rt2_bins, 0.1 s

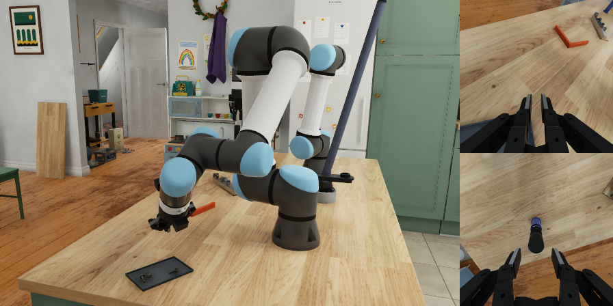R 494 -443 275, 1 0 -100, 35 94 0, 50. L 377 648 104, 37 -61 -70, -68 -69 24, 15. Camera -58 1540 522, 28 -94 -21, -96 -29 1

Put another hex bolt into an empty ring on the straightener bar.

0 128 128 128 128 128 128 104 125 146 124 131 121 132 210
